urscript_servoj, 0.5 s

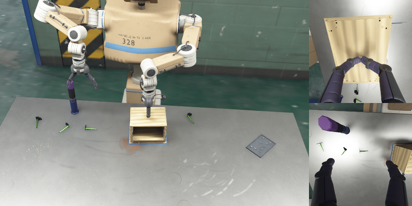R joints 129 39 -123 121 -69 20 77, 343 -282 273, 0 1 -100, 0 100 1, 126, tips 0 -74 146, 0 74 147. L joints 90 -1 -97 70 -83 3 -13, 402 70 157, -3 0 -100, 99 10 -3, 0, tips 0 8 145, 0 -5 145. Torso joints 543. Base. Camera 1726 145 1416, -75 -2 -66, -6 100 3
servoj([2.2453, 0.6861, -2.1465, 2.1121, -1.2006, 0.3572, 1.3470]) # right
rq_move(0) # right
set_thumb([0.000, -0.074, 0.146]) # right
set_index([0.000, 0.074, 0.147]) # right
servoj([1.5665, -0.0200, -1.6991, 1.2186, -1.4513, 0.0581, -0.2332]) # left
rq_move(255) # left
set_thumb([0.000, 0.008, 0.145]) # left
set_index([0.000, -0.005, 0.145]) # left
set_torso([0.543])
set_base([0.000, 0.000, 0.0000])

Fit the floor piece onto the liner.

servoj([2.2508, 0.6878, -2.1446, 2.1157, -1.2033, 0.3603, 1.3487]) # right
servoj([1.5641, -0.0158, -1.6891, 1.2379, -1.4570, 0.0480, -0.2184]) # left
set_thumb([0.000, -0.013, 0.133]) # left
set_index([0.000, 0.027, 0.123]) # left
